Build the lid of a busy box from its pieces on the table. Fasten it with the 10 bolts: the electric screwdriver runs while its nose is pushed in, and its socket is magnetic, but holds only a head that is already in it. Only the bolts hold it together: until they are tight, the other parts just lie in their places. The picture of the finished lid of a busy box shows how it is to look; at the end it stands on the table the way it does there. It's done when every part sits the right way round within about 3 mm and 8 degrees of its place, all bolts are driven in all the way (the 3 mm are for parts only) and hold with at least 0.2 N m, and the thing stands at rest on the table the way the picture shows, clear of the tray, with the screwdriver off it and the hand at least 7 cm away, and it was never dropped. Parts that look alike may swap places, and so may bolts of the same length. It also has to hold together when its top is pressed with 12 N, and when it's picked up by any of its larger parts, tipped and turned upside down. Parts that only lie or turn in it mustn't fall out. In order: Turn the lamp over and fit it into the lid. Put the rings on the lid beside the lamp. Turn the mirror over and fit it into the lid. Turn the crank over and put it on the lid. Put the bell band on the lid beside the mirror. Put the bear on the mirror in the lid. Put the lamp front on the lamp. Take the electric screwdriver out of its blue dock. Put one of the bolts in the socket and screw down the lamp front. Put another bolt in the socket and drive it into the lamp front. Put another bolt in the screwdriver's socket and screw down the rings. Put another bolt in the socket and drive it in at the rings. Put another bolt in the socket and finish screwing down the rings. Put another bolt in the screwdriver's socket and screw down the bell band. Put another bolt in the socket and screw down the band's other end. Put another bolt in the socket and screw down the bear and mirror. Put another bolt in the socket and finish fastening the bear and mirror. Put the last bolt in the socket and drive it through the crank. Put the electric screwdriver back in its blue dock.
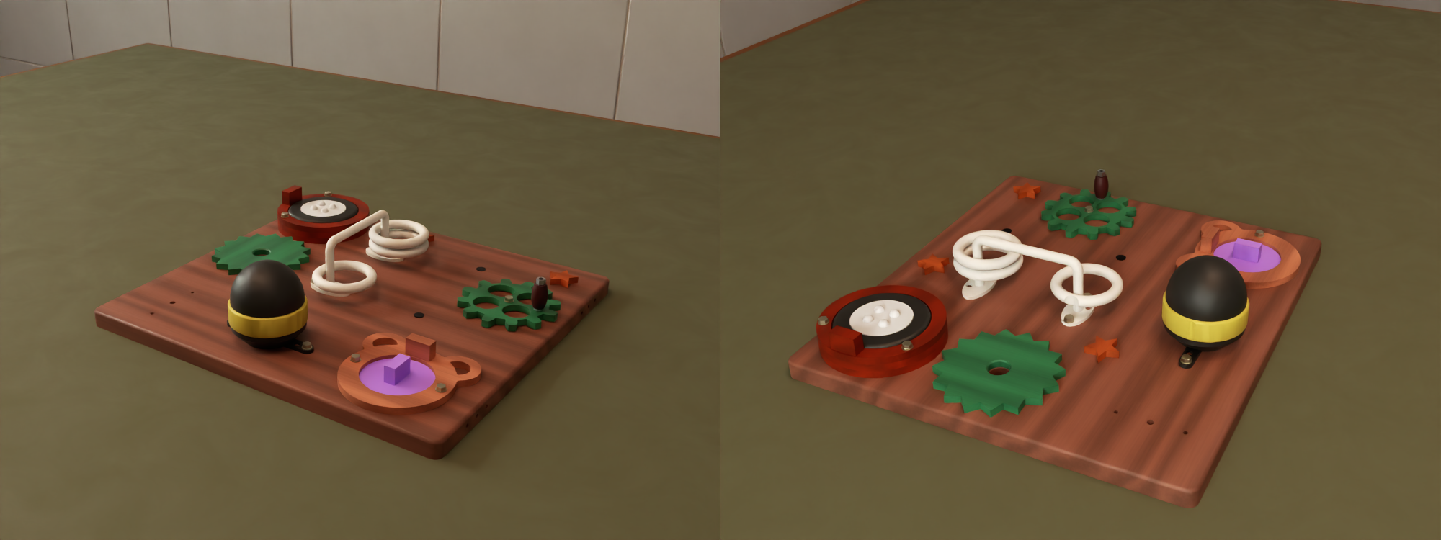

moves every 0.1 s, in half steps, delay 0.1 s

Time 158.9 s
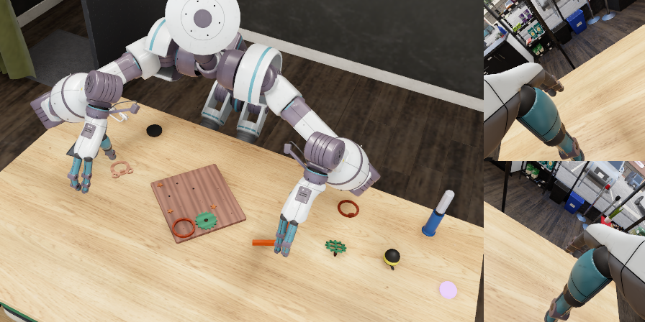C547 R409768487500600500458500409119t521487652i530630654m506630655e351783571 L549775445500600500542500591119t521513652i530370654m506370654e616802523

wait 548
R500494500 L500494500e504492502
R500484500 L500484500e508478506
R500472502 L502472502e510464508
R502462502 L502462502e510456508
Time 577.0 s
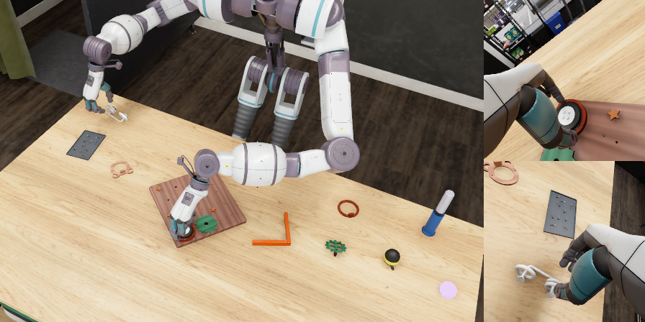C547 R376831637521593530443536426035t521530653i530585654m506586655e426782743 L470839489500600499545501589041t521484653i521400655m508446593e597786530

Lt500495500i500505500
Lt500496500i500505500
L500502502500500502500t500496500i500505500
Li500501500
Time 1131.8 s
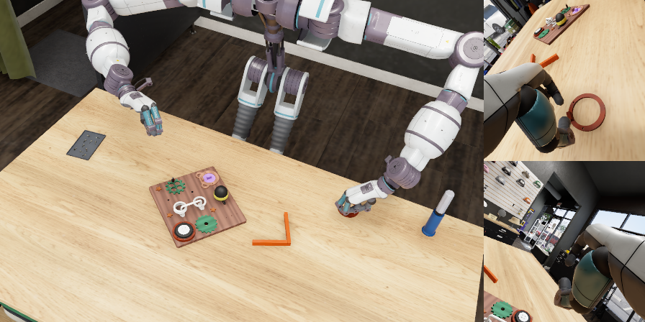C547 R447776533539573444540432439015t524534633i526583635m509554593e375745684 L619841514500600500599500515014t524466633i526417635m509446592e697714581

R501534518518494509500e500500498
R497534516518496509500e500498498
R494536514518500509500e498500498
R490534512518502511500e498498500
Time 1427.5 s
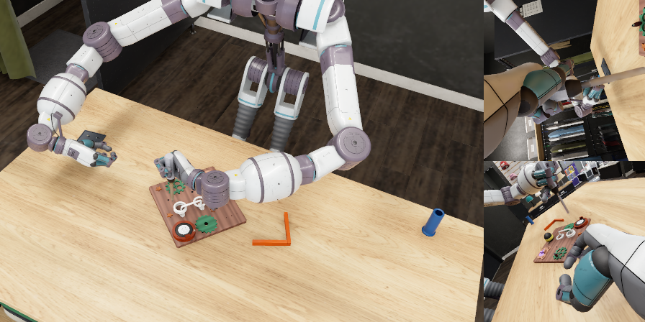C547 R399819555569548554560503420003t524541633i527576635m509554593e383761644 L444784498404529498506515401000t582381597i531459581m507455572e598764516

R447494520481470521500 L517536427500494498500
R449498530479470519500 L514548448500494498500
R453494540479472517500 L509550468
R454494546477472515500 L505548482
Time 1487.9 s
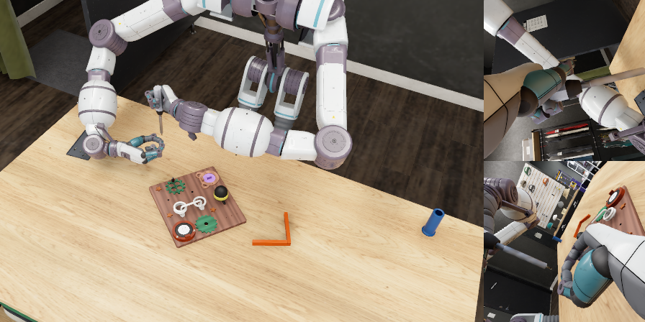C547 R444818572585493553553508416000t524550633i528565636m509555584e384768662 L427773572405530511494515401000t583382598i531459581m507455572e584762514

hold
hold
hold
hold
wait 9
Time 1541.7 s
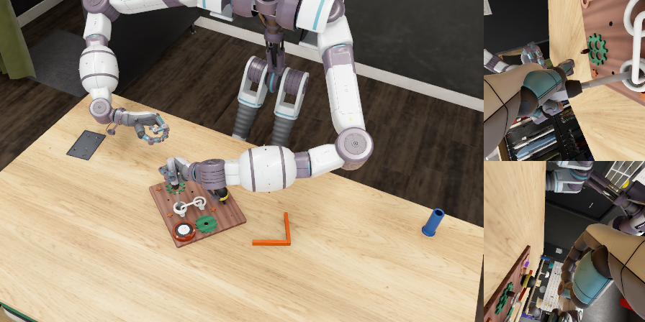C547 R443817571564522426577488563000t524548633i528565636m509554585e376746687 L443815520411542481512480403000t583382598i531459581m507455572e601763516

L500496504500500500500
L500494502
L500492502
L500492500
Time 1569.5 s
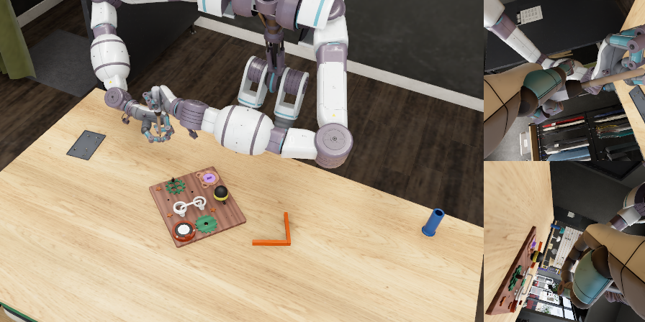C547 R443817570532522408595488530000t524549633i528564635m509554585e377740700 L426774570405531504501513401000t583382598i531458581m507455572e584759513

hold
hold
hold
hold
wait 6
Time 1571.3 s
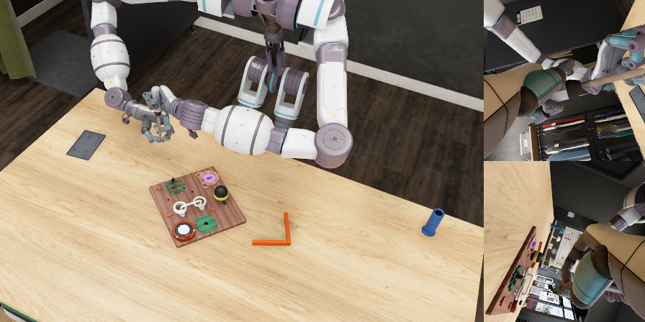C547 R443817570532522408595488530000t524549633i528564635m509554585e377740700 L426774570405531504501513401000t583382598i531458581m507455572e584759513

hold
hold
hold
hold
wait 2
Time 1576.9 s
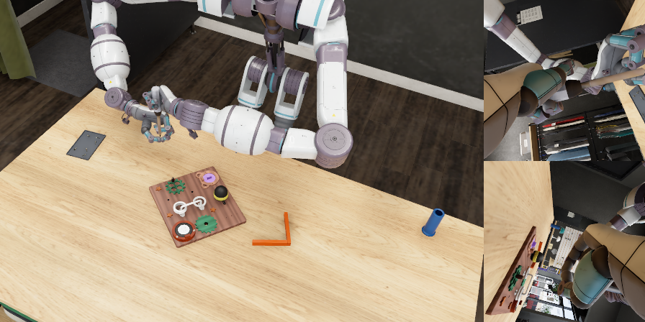C547 R443817570532522408595488530000t524549633i528564635m509554585e377740700 L426774570405531504501513401000t583382598i531458581m507455572e584759513

hold
hold
hold
hold
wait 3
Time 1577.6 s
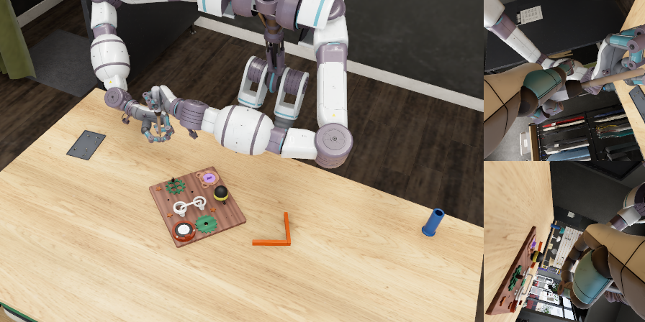C547 R443817570532522408595488530000t524549633i528564635m509554585e377740700 L426774570405531504501513401000t583382598i531458581m507455572e584759513

hold
hold
hold
hold
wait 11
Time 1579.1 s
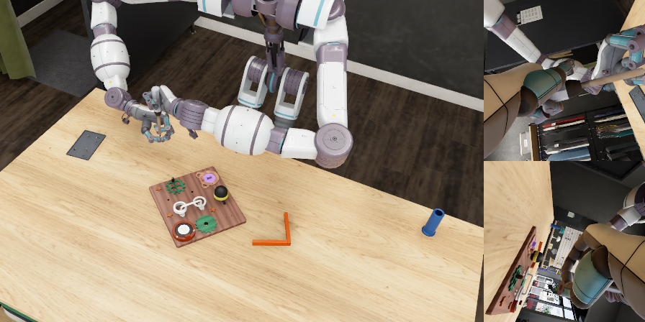C547 R443817570532522408595488530000t524549633i528564635m509554585e377740700 L426774570405531504501513401000t583382598i531458581m507455572e584759513

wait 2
R500500502 L502498498
R498500508 L508496492
R494502512502500500500 L517496479
R485504516504502500500 L529494459
R472504509510504502500 L540494441500498498500
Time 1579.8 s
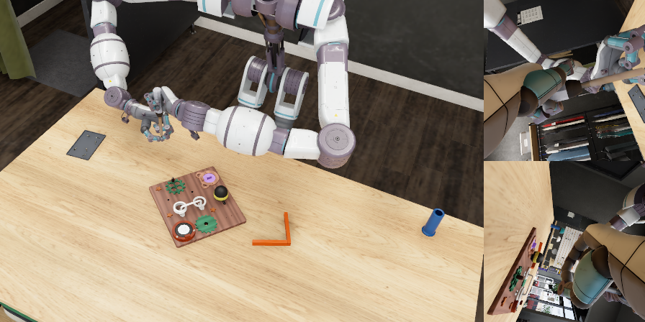C547 R441817572532523408595488530000t524549633i528564635m509554585e377738701 L429773566405531504501513401000t583382598i531458581m507455572e588759513

R451500484520510503500t501499500i500502499m500500502 L551498428502494498500
R435496458530514505500t500496500i499507500m500501504 L555506422500492498500
R426496443536516505500t500494500i499509500m500501505 L557518418500490498500
R424494441536516505500m500501504 L557524418500488500500
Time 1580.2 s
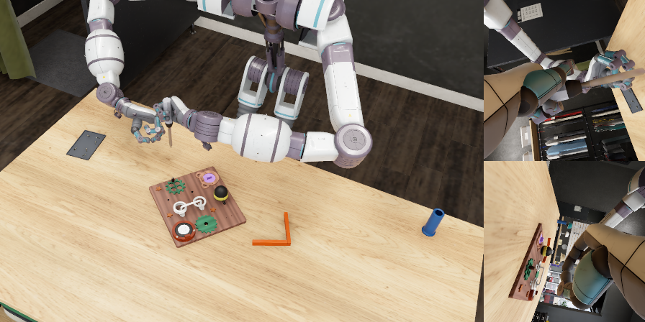C547 R429818566523541412597486519000t524545633i527570635m509555589e376735700 L440774550405532499506513401000t583382598i531458581m507455572e602760515

R426496443536516505500m500500503 L555532422500486500500
R426496445536516505500m500500502 L555530424500486500500
R424496449536516505500m500500502 L555530424500486498500
R421494457536516503500m500499502e488486456 L559530422500486498500
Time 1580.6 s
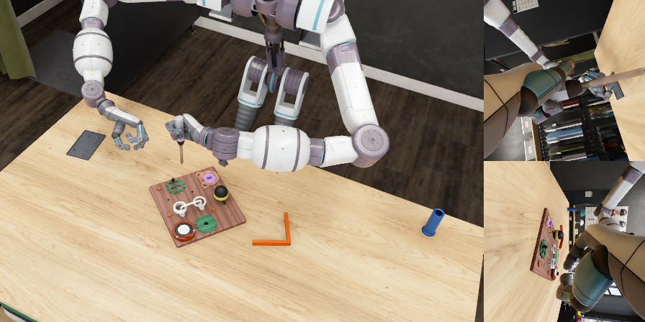C547 R415818556514560421599486507002t524542633i527574635m509555592e375734694 L450780536405531491514514402000t583382598i531458581m507455572e613763518

R425496469538516503500 L559528420500484500500
R425496483538518501500 L557528424500486500500
R424498501536518499500 L550528430500488498500
R421498517536516499500 L542534441500490498500
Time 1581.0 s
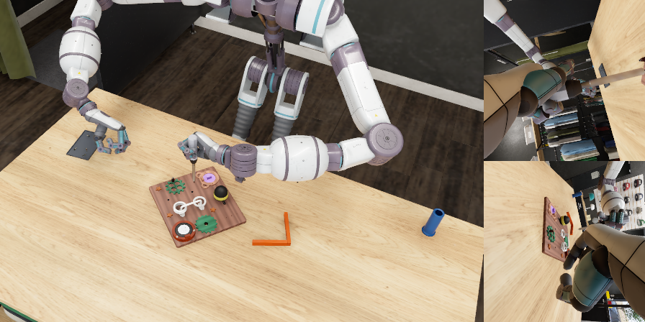C547 R399818552505578438599487492001t524542633i527574635m509554593e372732686 L462786519407531482523514404000t583382598i531458581m507455572e625765523

R421498531536516497500 L532544455500492498500
R423496539536516497500 L521550469500494500500
R424502543536516495500 L513552480
R429506542536516495500 L506552490
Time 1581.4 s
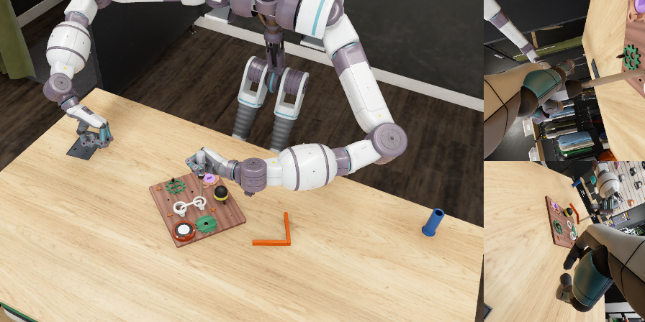C547 R383818559502591459597489479001t524542633i527574635m509554593e372729685 L468795511408531478528514405000t583382598i531458581m507455572e630768527

R433518540536516493500 L504544492
R439528536536516493500 L502534494
R449546530536514491500 L502524496
R459558525534514491500e498516448 L502514498
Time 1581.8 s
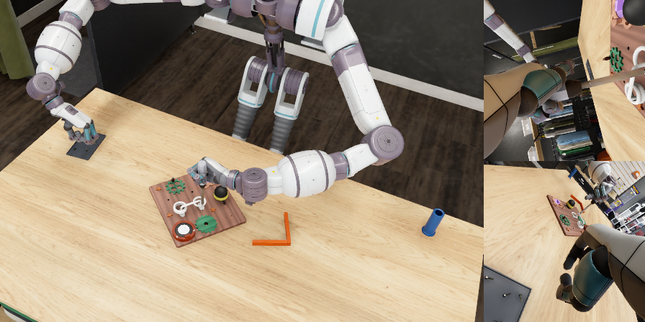C547 R368824569504599486593491464001t524542633i527574635m509554593e371730680 L468804509408531477528514405000t583382598i531458581m507455572e630773530

R469568517532514491500
R476566511528514491500
R484562509524510493500
R488550506518508495500
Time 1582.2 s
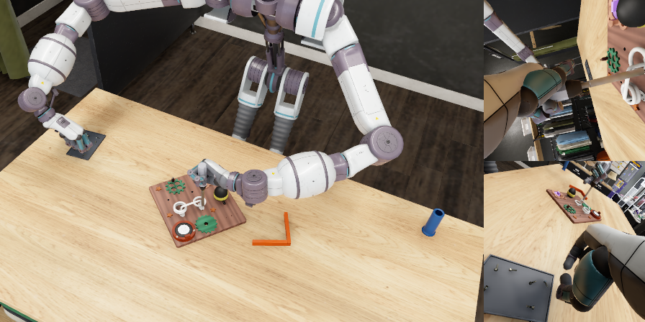C547 R363837573511599505588493454001t524542633i527574635m509554593e372735668 L469805509408531477528514405000t583382598i531458581m507455572e630774530

R492532502512506498500 L500498500500500498500
R496520500508504500500
R498508500
R500504500500500500500
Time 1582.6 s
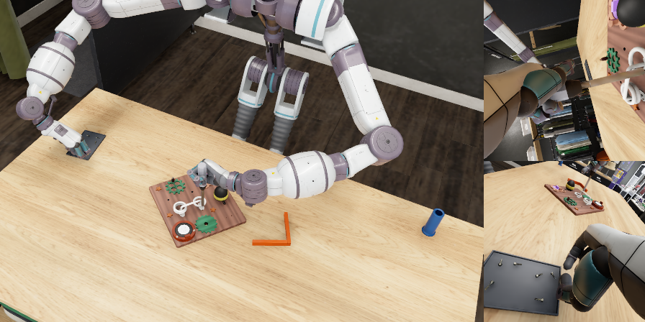C547 R362842573512599511587495451001t524542633i527574635m509554593e372738664 L469805509408532477528514405000t583382598i531458581m507455572e630773530

hold
hold
hold
hold
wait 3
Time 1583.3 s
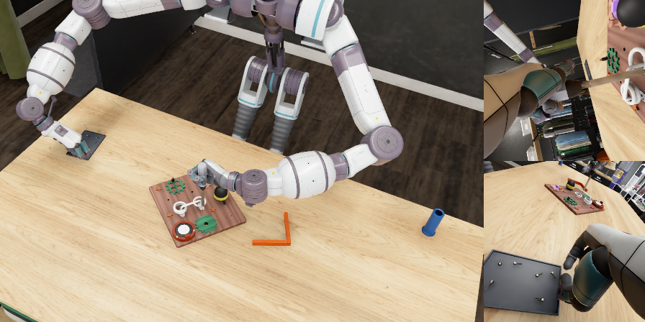C547 R362842573512599511587495451001t524542633i527574635m509554593e372738664 L469805509408532477528514405000t583382598i531458581m507455572e630773530

hold
hold
hold
hold
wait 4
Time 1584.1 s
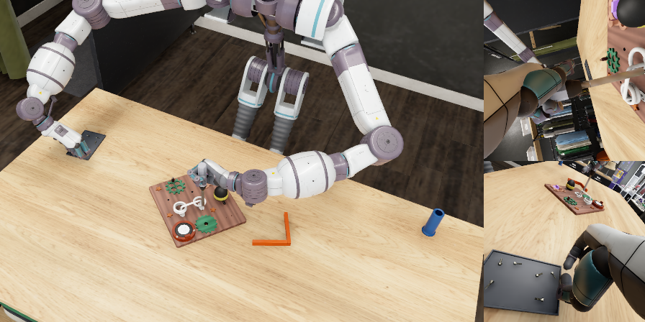C547 R362842573512599511587495451001t524542633i527574635m509554593e372738664 L469805509408532477528514405000t583382598i531458581m507455572e630773530

hold
hold
hold
hold
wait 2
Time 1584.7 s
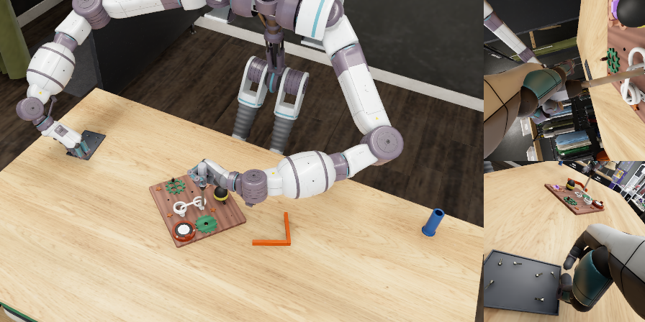C547 R362842573512599511587495451001t524542633i527574635m509554593e372738664 L469805509408532477528514405000t583382598i531458581m507455572e630773530

hold
hold
hold
hold
hold
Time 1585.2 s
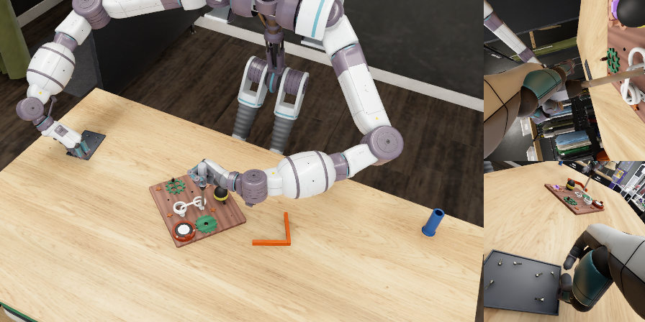C547 R362842573512599511587495451001t524542633i527574635m509554593e372738664 L469805509408532477528514405000t583382598i531458581m507455572e630773530

hold
hold
hold
hold
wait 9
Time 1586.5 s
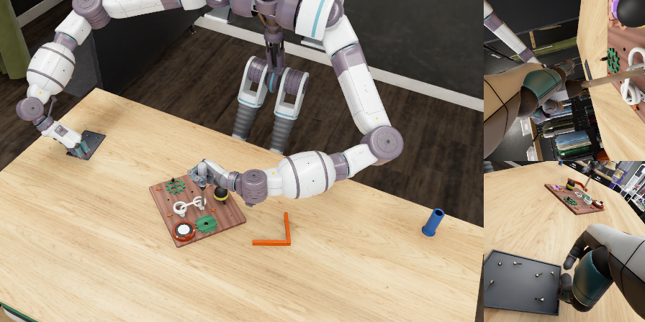C547 R362842573512599511587495451001t524542633i527574635m509554593e372738664 L469805509408532477528514405000t583382598i531458581m507455572e630773530

hold
hold
hold
hold
hold
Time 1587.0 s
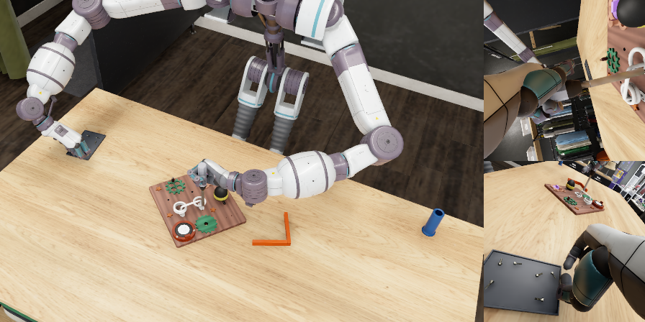C547 R362842573512599511587495451001t524542633i527574635m509554593e372738664 L469805509408532477528514405000t583382598i531458581m507455572e630773530

hold
hold
hold
hold
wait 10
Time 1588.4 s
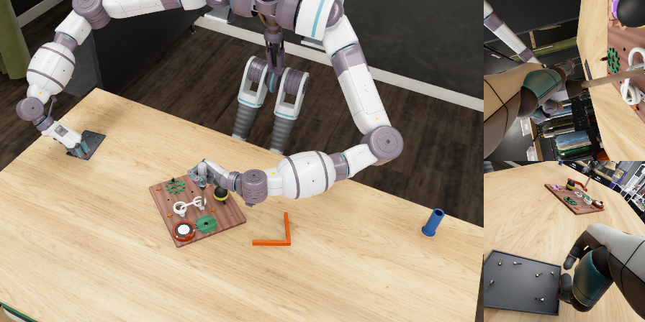C547 R362842573512599511587495451001t524542633i527574635m509554593e372738664 L469805509408532477528514405000t583382598i531458581m507455572e630773530

hold
hold
hold
hold
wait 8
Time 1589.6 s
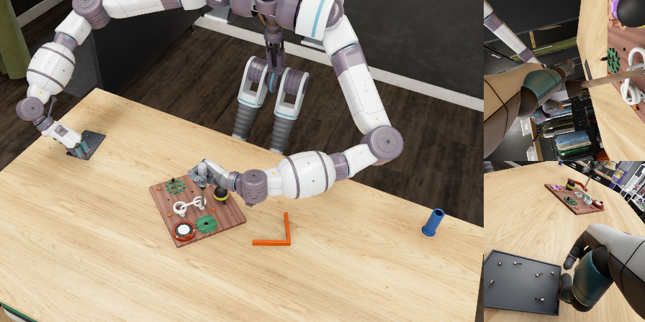C547 R362842573512599511587495451001t524542633i527574635m509554593e372738664 L469805509408532477528514405000t583382598i531458581m507455572e630773530

hold
hold
hold
hold
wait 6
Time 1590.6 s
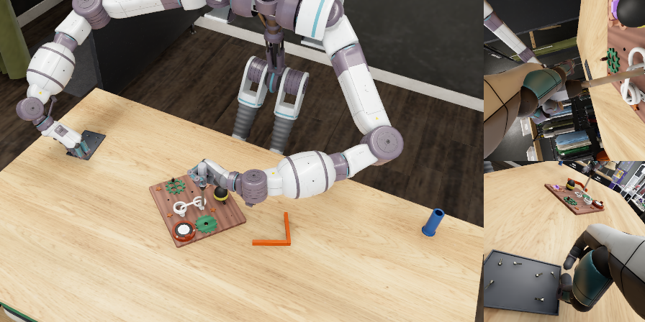C547 R362842573512599511587495451001t524542633i527574635m509554593e372738664 L469805509408532477528514405000t583382598i531458581m507455572e630773530

hold
hold
hold
hold
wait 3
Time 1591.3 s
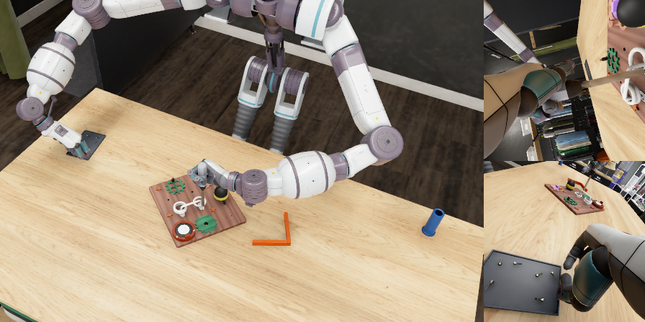C547 R362842573512599511587495451001t524542633i527574635m509554593e372738664 L469805509408532477528514405000t583382598i531458581m507455572e630773530

hold
hold
hold
hold
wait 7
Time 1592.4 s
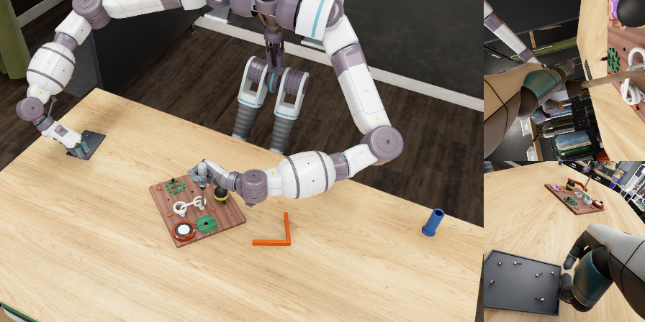C547 R362842573512599511587495451001t524542633i527574635m509554593e372738664 L469805509408532477528514405000t583382598i531458581m507455572e630773530

hold
hold
hold
hold
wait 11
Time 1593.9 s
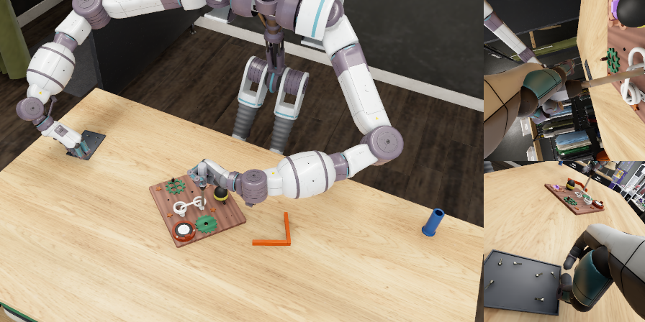C547 R362842573512599511587495451001t524542633i527574635m509554593e372738664 L469805509408532477528514405000t583382598i531458581m507455572e630773530

hold
hold
hold
hold
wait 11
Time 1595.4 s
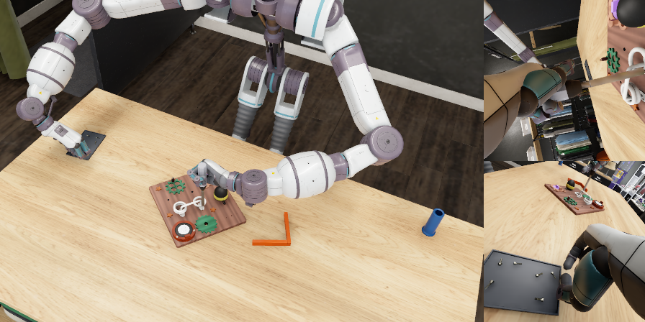C547 R362842573512599511587495451001t524542633i527574635m509554593e372738664 L469805509408532477528514405000t583382598i531458581m507455572e630773530

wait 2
R502502502 L500500500502500500500
R502504506500502500500 L502502498504500502500
R504512512500506500500 L502506498504500502500
R505518518500510500500 L502512500504500500500
R507522518500510500500 L502514500502500500500
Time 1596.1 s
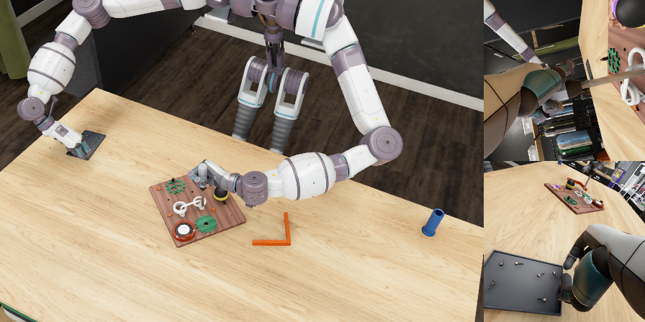C547 R362843574512599511586495449001t524542633i527574635m509554593e372738665 L469806508407531478528516405000t583382598i531458581m507455572e630775531

R506522514500508500500 L502512500
R504518506 L500506498
R500514500
R500512498
